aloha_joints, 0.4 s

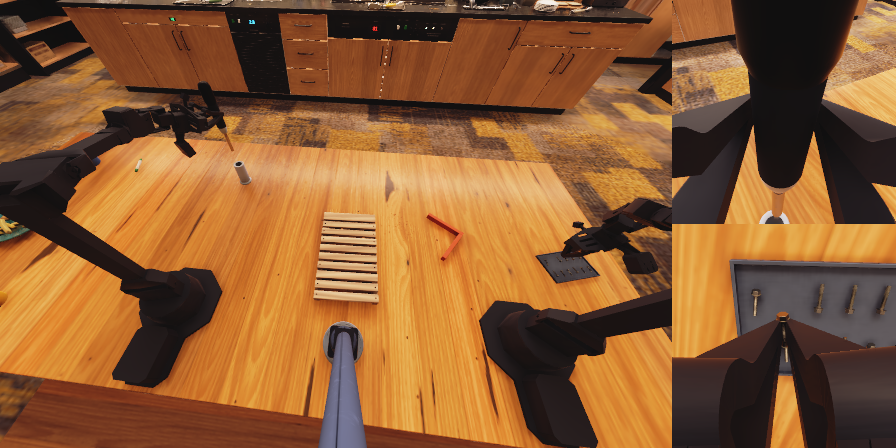R joints -36 0 124 0 56 123, 308 -649 56, 0 1 -100, 35 -94 -1, 2. L joints -15 2 103 80 44 87, 573 462 285, 82 -49 -30, -51 -86 1, 29. Camera -87 8 659, 58 6 -81, 11 -99 0
[-0.258, 0.032, 1.804, 1.399, 0.763, 1.518, 0.45, -0.627, -0.003, 2.171, 0.003, 0.980, 2.155, 0.03]

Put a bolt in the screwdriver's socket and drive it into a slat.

[-0.258, 0.026, 1.790, 1.375, 0.771, 1.539, 0.37, -0.627, -0.004, 2.171, 0.003, 0.980, 2.155, 0.00]
